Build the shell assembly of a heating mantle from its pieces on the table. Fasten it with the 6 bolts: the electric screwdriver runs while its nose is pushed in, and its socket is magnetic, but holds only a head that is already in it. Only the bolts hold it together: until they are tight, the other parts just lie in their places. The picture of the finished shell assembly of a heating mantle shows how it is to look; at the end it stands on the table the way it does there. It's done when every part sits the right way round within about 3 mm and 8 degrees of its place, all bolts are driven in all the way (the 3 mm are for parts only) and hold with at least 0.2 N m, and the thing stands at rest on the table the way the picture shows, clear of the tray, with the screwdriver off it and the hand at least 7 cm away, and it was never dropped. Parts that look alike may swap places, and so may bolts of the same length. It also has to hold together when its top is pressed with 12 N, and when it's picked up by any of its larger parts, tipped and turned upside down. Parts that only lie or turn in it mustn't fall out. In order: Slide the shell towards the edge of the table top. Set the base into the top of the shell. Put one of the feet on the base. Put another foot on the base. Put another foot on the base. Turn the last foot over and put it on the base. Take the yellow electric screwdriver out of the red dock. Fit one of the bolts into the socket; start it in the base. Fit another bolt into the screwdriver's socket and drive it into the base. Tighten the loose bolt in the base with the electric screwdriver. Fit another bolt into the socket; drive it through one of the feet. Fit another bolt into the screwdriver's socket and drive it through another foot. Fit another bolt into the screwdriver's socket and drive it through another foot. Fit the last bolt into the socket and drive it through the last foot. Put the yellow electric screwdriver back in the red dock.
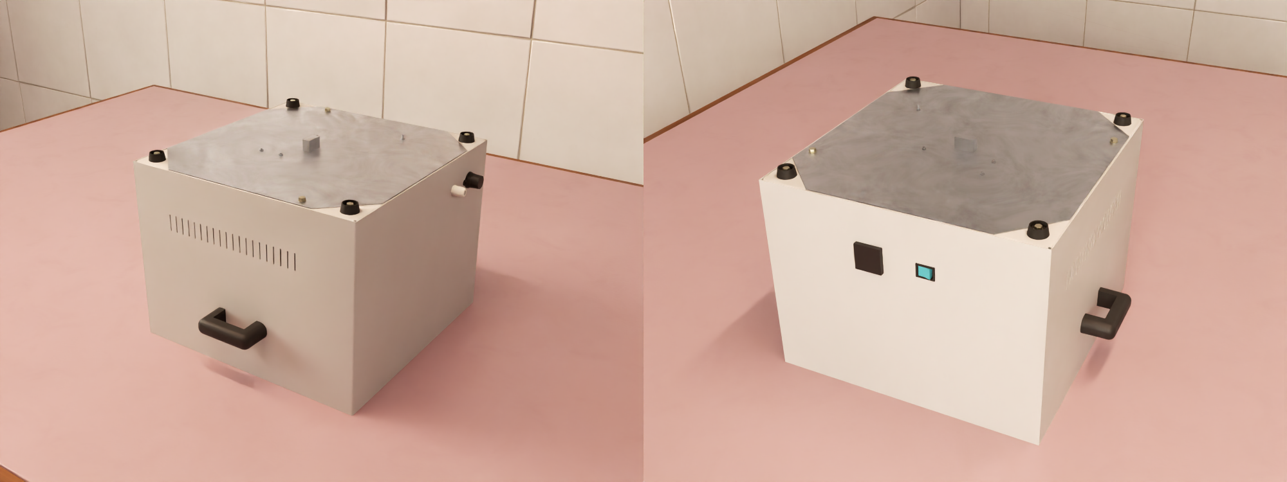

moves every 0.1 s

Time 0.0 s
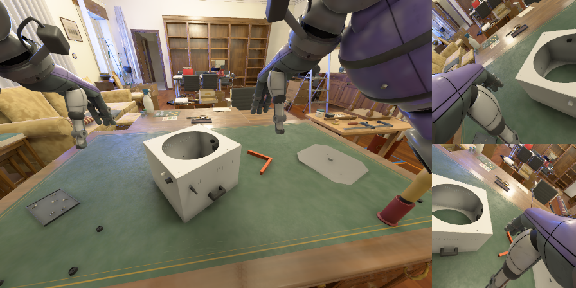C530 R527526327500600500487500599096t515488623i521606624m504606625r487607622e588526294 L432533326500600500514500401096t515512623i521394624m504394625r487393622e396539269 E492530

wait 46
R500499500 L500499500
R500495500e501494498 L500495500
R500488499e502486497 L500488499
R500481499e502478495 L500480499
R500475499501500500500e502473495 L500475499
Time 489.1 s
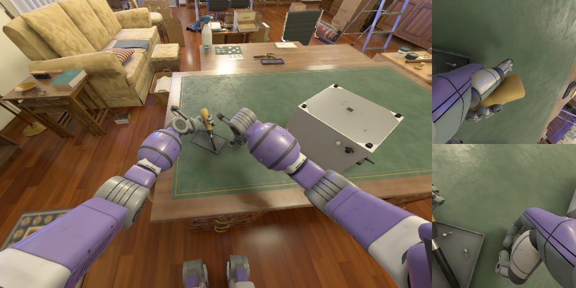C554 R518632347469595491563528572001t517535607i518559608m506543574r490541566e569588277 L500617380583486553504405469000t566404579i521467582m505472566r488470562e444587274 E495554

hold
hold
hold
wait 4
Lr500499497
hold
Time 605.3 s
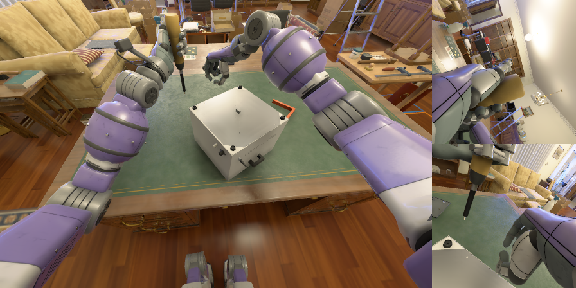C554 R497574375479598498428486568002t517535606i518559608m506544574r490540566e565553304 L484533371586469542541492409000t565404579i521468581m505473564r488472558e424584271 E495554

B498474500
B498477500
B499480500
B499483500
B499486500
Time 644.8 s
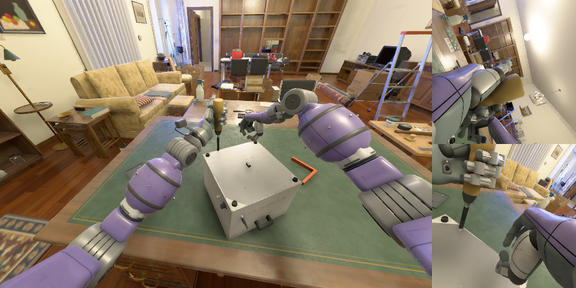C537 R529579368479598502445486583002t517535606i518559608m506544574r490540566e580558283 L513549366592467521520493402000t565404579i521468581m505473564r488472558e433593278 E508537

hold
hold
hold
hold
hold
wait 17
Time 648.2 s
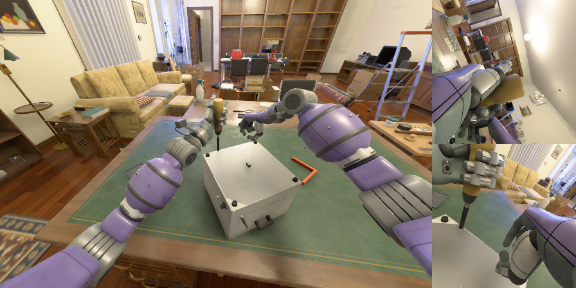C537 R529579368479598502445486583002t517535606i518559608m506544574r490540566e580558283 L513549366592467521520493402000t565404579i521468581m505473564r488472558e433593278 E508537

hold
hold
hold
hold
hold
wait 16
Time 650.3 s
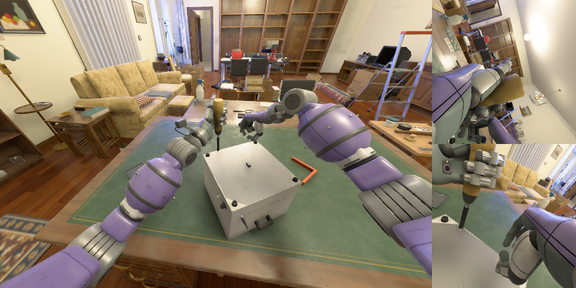C537 R529579368479598502445486583002t517535606i518559608m506544574r490540566e580558283 L513549366592467521520493402000t565404579i521468581m505473564r488472558e433593278 E508537

hold
hold
hold
hold
hold
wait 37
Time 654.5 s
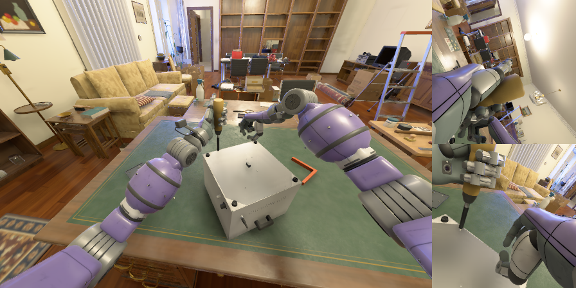C537 R529579368479598502445486583002t517535606i518559608m506544574r490540566e580558283 L513549366592467521520493402000t565404579i521468581m505473564r488472558e433593278 E508537

hold
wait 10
L499500500
L499502500
L500503501
L500503501
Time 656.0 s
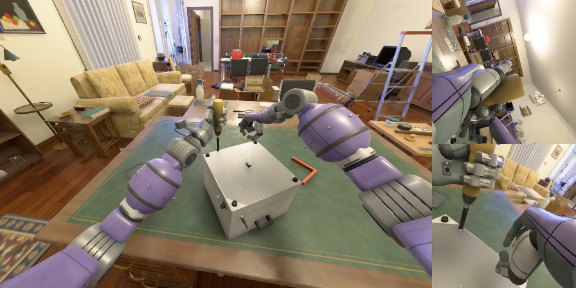C537 R529579368479598502445486583002t517535606i518559608m506544574r490540566e580558283 L513549366592467521520493402000t565404579i521468581m505473564r488472558e433593278 E508537

L500502501
L499502500
L498501499
L498501499
L500501499
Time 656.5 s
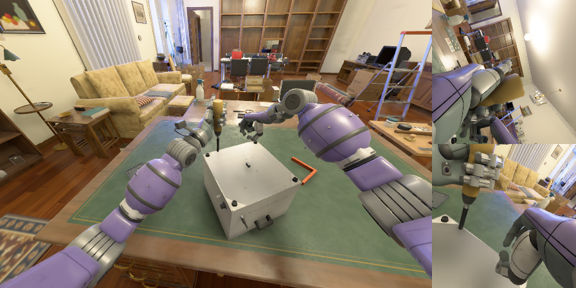C537 R529579368479598502445486583002t517535606i518559608m506544574r490540566e580558283 L513550366592467521520493402000t565404579i521468581m505473564r488472558e433593278 E508537

L501500499
L502500500
L501500501
L500499502
L499499502
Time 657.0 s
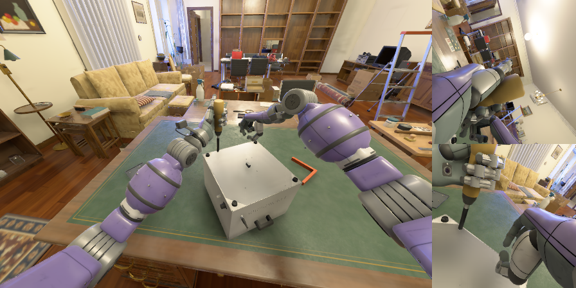C537 R529579368479598502445486583002t517535606i518559608m506544574r490540566e580559283 L514550366592468521520493402000t565404579i521468581m505473564r488472558e433593278 E508537

L498499501
L497499500
L498499498
L499499497
L501500498r500499496
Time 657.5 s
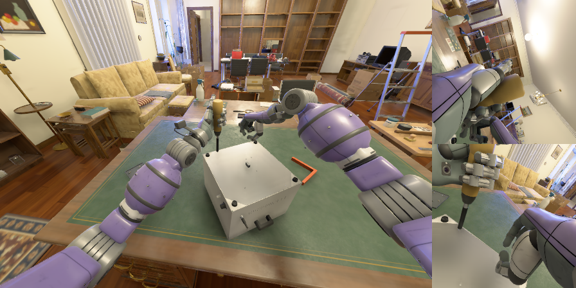C537 R529579368479598502445486583002t517535606i518559608m506544574r490540566e580558283 L513549366592467521520492402000t565404579i521468581m505473564r488472558e433594278 E508537

L502500499
L503500500
L503501501
L501500501
L499500501
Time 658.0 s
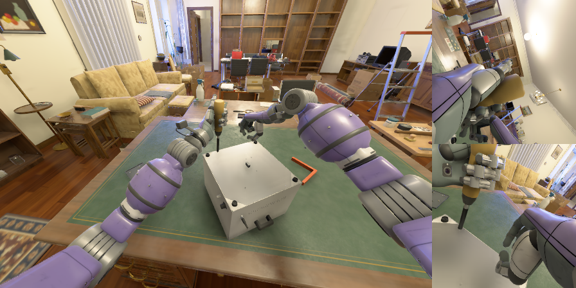C537 R529579368479598502445486583002t517535606i518559608m506544574r490540566e580558283 L514550366592468521520493402000t565404579i521468581m505473564r488472557e433593278 E508537

L498500500
hold
hold
hold
hold
L501501500500500501500e524513489
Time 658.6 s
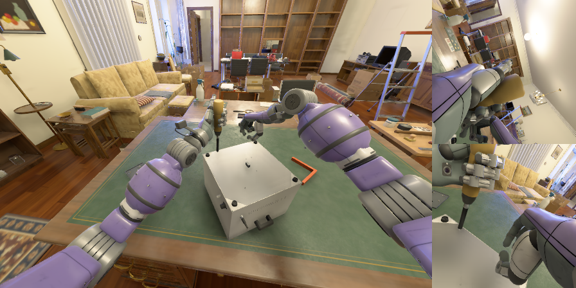C537 R529579368479598502445486583002t517535606i518559608m506544574r490540566e580558283 L513550366592468521520493402000t565404579i521468581m505473564r488472557e433593278 E508537

hold
hold
hold
L499500500
L500501500
hold
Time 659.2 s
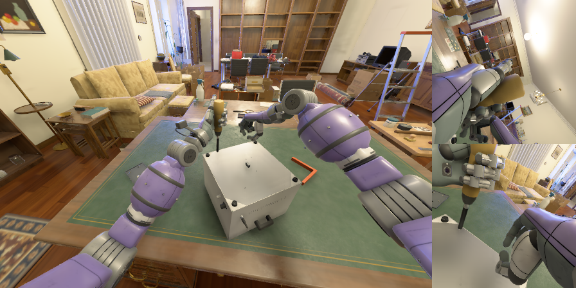C537 R529579368479598502445486583002t517535606i518559608m506544574r490540566e580559283 L514550366592468521520493402000t565404579i521468581m505473564r489472557e439597276 E508537

L500502500
L500502500
hold
L500502500
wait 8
Le510505495
hold
L500502500
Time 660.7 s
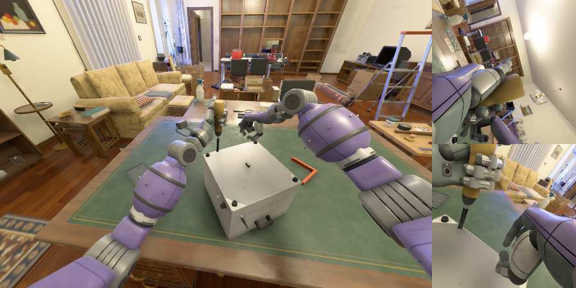C537 R529579368479598502445486583002t517535606i518559608m506544574r490540566e580559283 L514550366593468521520493402000t565404579i521468581m505473564r489472557e442598275 E508537

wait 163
L500503500
hold
L500503501
L500503501
L501503501
hold
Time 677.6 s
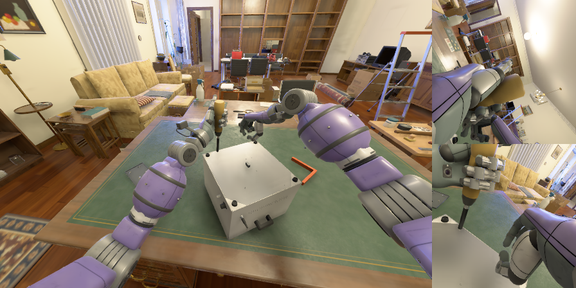C537 R529579368479598503445486583002t517535606i518559608m506544574r490540566e580559283 L514550366593469521520494402000t565404579i521468581m505473564r489472557e442598275 E508537

L500503501
L500504501
L501503500
L501503501
hold
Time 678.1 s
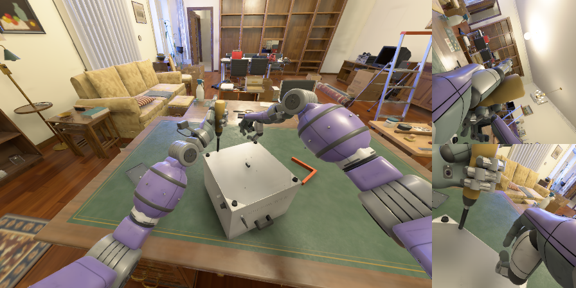C537 R529579368479598503445486583002t517535606i518559608m506544574r490540566e580559283 L514550366593469521520494402000t565404579i521468581m505473564r489472557e442598275 E508537

hold
hold
L499503500
hold
hold
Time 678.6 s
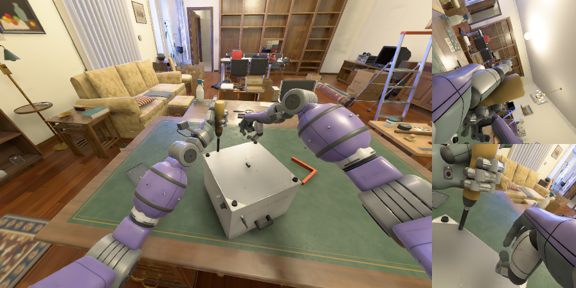C537 R529579368479598503445486583002t517535606i518559608m506544574r490540566e580559283 L514551366593469521520493402000t565404579i521468581m505473564r489472557e442598275 E508537

L500503501
hold
hold
L500503500
hold
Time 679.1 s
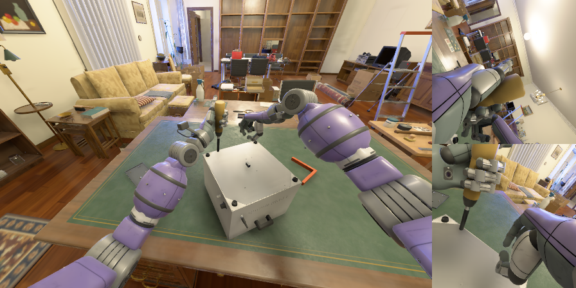C537 R529579368479598503445486583002t517535606i518559608m506544574r490540566e580559283 L514551367593469521520494402000t566405579i521468581m505473564r489472557e442598275 E508537

Le515506493
hold
hold
hold
hold
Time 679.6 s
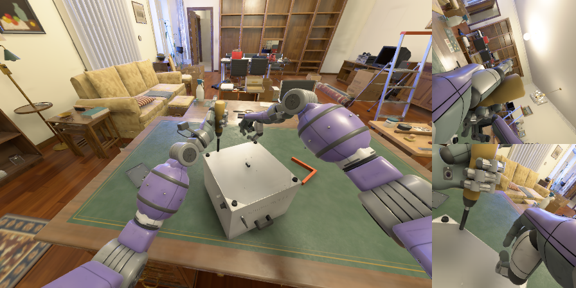C537 R529579368479598503445486583002t517535606i518559608m506544574r490540566e580559283 L514551366593469521520494402000t566405579i521468581m505473564r489472557e446599273 E508537

hold
hold
hold
hold
hold
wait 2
